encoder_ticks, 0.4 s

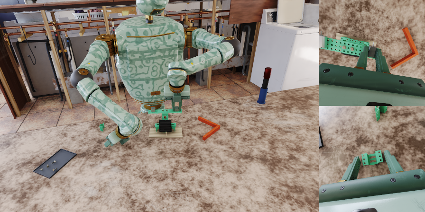R joints 89 25 -114 73 -132 131 142, 442 -268 780, -54 -45 -71, -64 76 0, 60. L joints 103 19 -101 98 138 -104 96, 420 54 895, -26 6 -96, 24 97 0, 19. Torso joints 265. Base. Camera 1249 -181 1392, -86 16 -49, 21 98 -5
3064,2329,755,2876,546,3535,3664,60,3215,2260,901,3159,3616,862,3141,19,265,0,0,2048

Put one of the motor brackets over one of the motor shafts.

3063,2328,755,2875,546,3535,3664,43,3215,2259,901,3159,3616,862,3140,15,265,0,0,2048
